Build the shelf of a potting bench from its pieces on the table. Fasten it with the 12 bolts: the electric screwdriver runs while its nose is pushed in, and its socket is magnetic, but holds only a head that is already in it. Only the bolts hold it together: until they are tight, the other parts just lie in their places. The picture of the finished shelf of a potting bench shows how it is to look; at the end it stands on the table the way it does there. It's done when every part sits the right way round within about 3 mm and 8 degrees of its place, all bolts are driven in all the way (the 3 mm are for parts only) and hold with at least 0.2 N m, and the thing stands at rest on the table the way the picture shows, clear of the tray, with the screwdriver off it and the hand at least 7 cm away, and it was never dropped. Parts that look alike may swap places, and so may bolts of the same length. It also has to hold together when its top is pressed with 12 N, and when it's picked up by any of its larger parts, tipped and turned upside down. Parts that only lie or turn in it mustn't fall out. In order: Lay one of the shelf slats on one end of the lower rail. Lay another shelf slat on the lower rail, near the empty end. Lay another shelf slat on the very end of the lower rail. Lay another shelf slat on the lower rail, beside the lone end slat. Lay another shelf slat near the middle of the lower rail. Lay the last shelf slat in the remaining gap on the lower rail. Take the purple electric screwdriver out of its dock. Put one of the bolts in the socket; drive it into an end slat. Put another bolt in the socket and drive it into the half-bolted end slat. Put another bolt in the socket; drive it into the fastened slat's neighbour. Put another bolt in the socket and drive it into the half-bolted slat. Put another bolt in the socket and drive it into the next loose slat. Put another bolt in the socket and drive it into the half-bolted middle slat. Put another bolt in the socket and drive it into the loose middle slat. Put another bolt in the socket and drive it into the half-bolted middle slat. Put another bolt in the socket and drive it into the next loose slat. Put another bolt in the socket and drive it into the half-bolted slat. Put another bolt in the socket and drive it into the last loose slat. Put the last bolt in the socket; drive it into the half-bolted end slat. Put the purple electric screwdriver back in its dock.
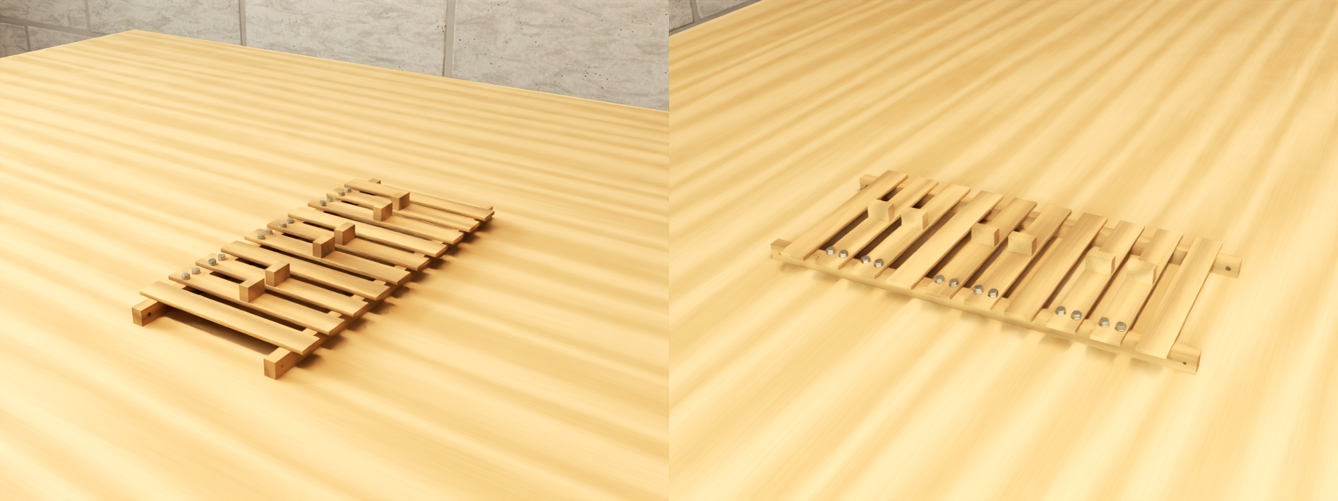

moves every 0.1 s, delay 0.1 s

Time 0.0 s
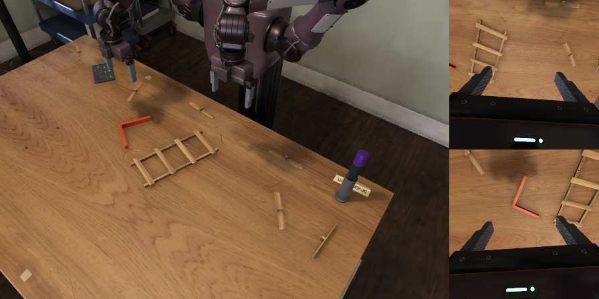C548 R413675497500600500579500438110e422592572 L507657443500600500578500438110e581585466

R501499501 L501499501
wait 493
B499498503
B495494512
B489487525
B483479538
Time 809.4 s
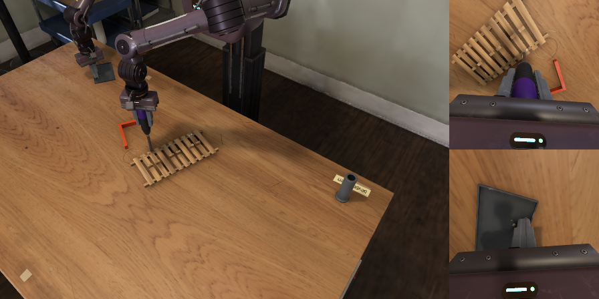C548 R352737580500600500424500435000e391618622 L434698458500600500401500514031e502596450

R502500500 L502500500
L501500500
R502500499
R503500498
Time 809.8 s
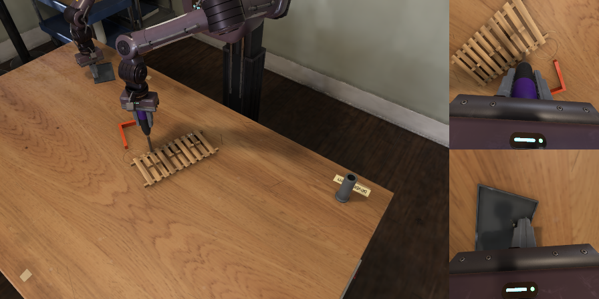C548 R352737580500600500424500435000e391619622 L434699458500600500401500514031e502595451

R504500497
R505500496
R505500496
R505500496
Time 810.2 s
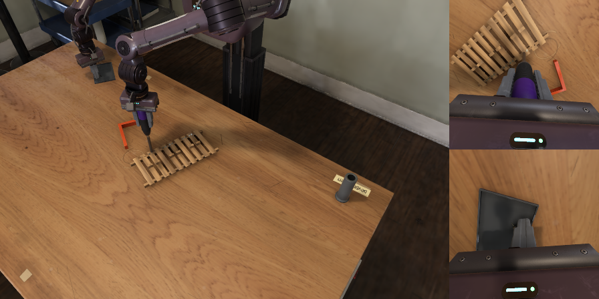C548 R354737579500600500424500435000e391619622 L434699458500600500401500514031e502595451

R505500496
R505500496
R505500497
R504500497
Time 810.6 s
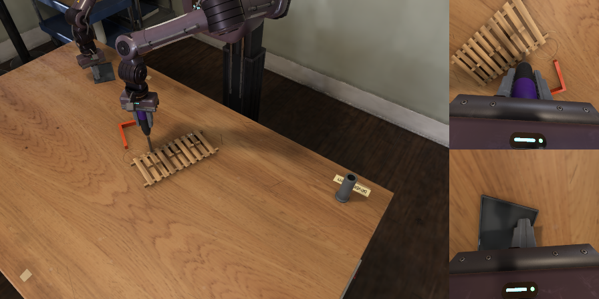C548 R355737577500600500424500435000e391619622 L434699458500600500401500514031e502595451

R503500498
hold
hold
R502500500
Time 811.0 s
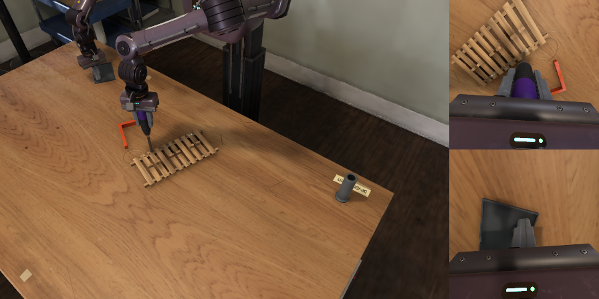C548 R356737576500600500424500435000e391619621 L434699458500600500401500514031e502595451

hold
R501498500
R500497500
R500494500
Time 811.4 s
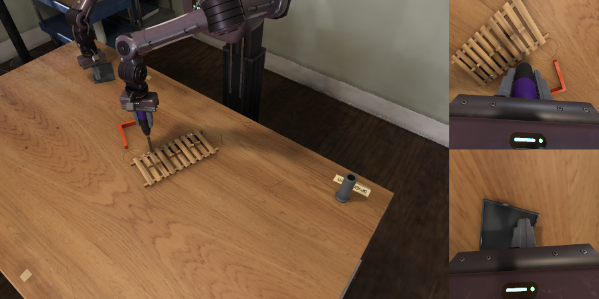C548 R356737576500600500424500435000e391619621 L434699458500600500401500514031e502595451

R501493501
R502494501
hold
R501499500
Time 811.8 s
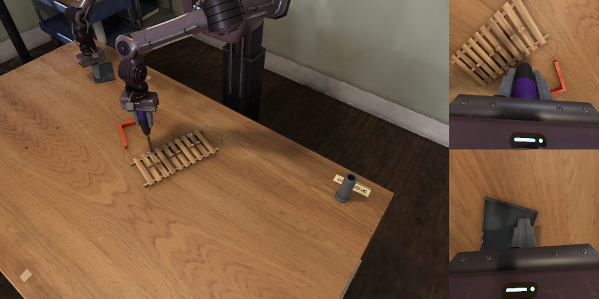C548 R356735576500600500424500435000e391618622 L434699458500600500401500514031e502595451

hold
hold
hold
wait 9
R501497500500500500514
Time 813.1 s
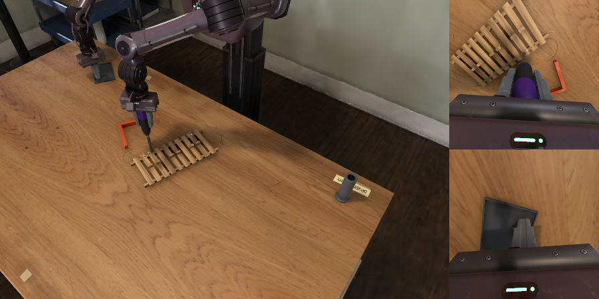C548 R356735576500600500424500435000e391618622 L434699458500600500401500514031e502595451

R501493500500500500509 L502500500
R502489501500505500500
R502486502500513500500 L502500501
R503486503500523500500 L502500501
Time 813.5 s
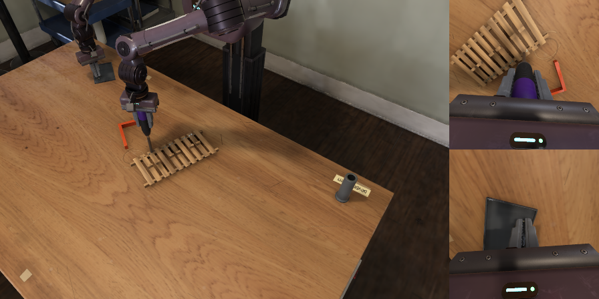C548 R356732576500600500420500440008e392617623 L434699458500600500401500514031e502596451

R504489503500534499500
R504493504500541498500 L501500500
R504495504500543498500
R504496504501543499500
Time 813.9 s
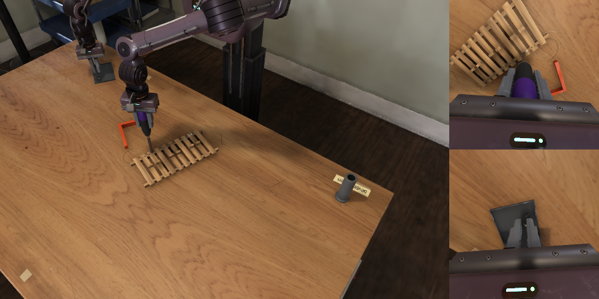C548 R357728578502600499401502489008e393615625 L434700458500600500401500514031e502596451

R504496504501543499500
R504496504501543499500
R504497504501543499500
R504498503501543499500
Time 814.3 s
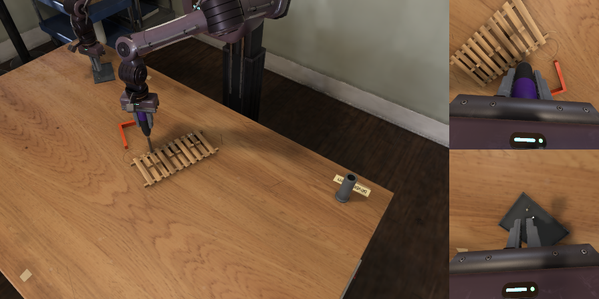C548 R358727579503600499415503552008e394614627 L434700458500600500401500514031e501596451

R503498503502543498500
R503498504502543498500
R504499504502543499500
R504500504502541499500
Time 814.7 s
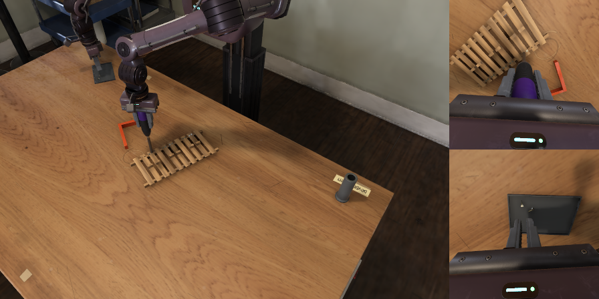C548 R359727581505600499464503593008e395613627 L434700458500600500401500514031e501596451

R504501504502535499500 L502499501
R503502503502529499500
R503504502501522499500
R503506501501515499500
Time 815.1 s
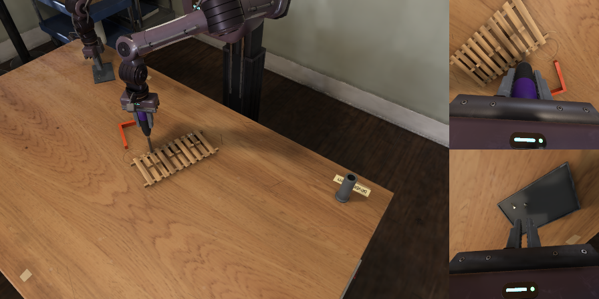C548 R360728582506600499514501599008e395613628 L434700458500600500401500514031e502596451

R502506501500507500500
R501505500500502501500
hold
R501499500500500500500
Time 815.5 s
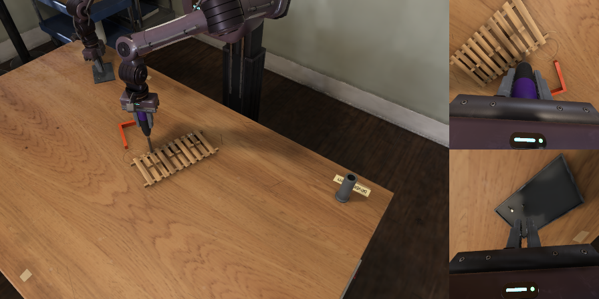C548 R360731582506600499524500597008e395614627 L434700458500600500401500514031e501596451

hold
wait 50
L502500500
R501500500500503500500 L502501500
R500502500500506500500 L501503500
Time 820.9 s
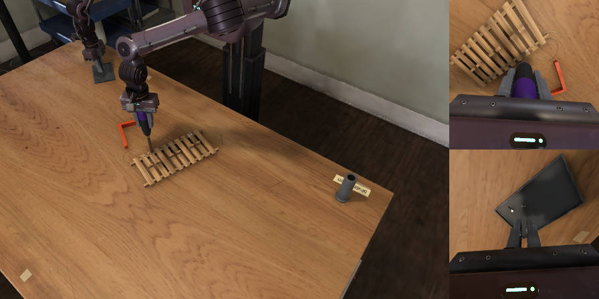C548 R360730582506600498524500597008e394614627 L434700458500600500401500514031e502596451

R499505500500510500500 L501504500
R497508500500513500500 L501504500
R497509501500512500500
R499509501500509500500
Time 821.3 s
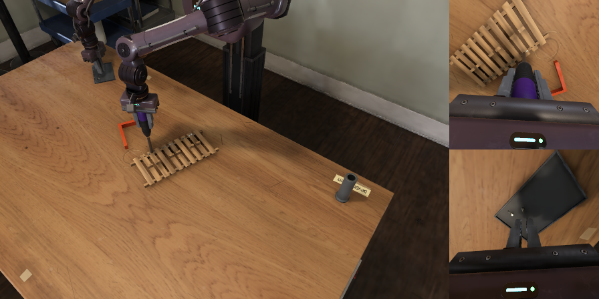C548 R359733582506600497538500593008e394615626 L434701458500600500401500514031e501597451

R500508500500506501500
R500507500 L502503500
R500505500500501500500
R501504500
